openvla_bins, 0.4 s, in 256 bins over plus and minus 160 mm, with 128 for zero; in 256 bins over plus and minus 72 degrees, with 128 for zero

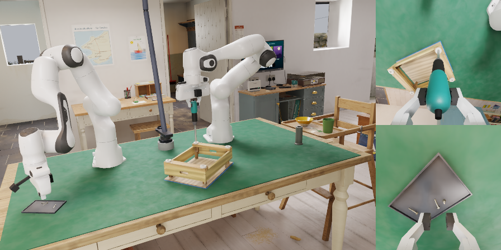R -617 295 1321, 6 96 27, -63 -17 76, 24. L 32 -111 1648, 6 96 27, 81 -21 54, 35. Camera 650, -6 -96 -27

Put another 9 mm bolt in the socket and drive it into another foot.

125 128 129 124 72 112 61 128 128 128 128 128 128 79
